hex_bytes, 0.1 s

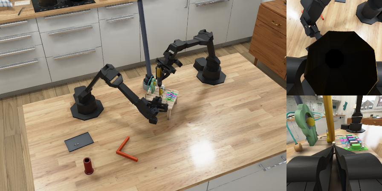R 87 1197 1457, 33 19 92, 94 0 -34, 2. L 79 1046 1455, -40 88 -24, -54 -1 84, 28. Camera 1310, -1 63 78, 100 1 0

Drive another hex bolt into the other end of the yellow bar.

800800800800800800FF17F5800813800800800A87
